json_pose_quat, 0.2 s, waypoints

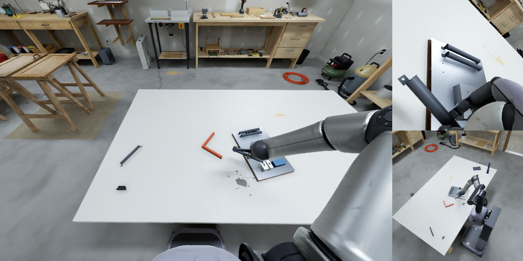R 461 -257 857, -5 3 -100, 89 -46 -6, 4, tips 13 27 105, 13 50 106, 5 37 56, -9 35 50. Base. Head 0 50. Camera 129 0 1435, 65 0 -76, 0 -100 0
{"arm": {"position": [0.461, -0.257, 0.857], "rotation": [0.025, -0.854, -0.519, 0.015], "gripper": 0.004, "thumb": [0.013, 0.027, 0.105], "index": [0.013, 0.050, 0.106], "middle": [0.005, 0.037, 0.056], "ring": [-0.009, 0.035, 0.050]}, "base": [0.000, 0.000, 0.000], "head": [-0.001, 0.866]}

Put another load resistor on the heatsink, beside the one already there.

{"arm": {"position": [0.461, -0.258, 0.857], "rotation": [0.025, -0.854, -0.519, 0.014], "gripper": 0.000, "thumb": [0.014, 0.034, 0.103], "index": [0.014, 0.044, 0.104]}, "base": [0.011, 0.034, 0.000]}
